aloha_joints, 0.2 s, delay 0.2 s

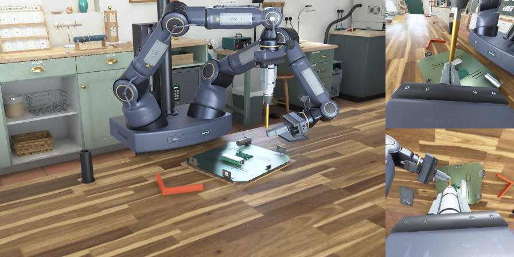R joints -39 52 15 55 -25 90 43, 453 142 300, 0 0 -100, 20 -98 0, 35. L joints 9 57 -17 78 44 96 33, 459 153 123, -36 -88 -31, -93 38 1, 2. Torso joints 482. Base. Camera 1546 -836 614, -81 50 -31, 53 85 -2
[0.157, 0.994, -0.297, 1.360, 0.776, 1.684, 0.572, 0.01, -0.687, 0.914, 0.268, 0.965, -0.429, 1.566, 0.750, 0.32, 0.482, 0.000, 0.000, 0.000]

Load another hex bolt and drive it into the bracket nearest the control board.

[0.157, 0.994, -0.297, 1.360, 0.776, 1.684, 0.572, 0.00, -0.684, 0.919, 0.267, 0.966, -0.430, 1.560, 0.748, 0.00, 0.482, 0.000, 0.000, 0.000]
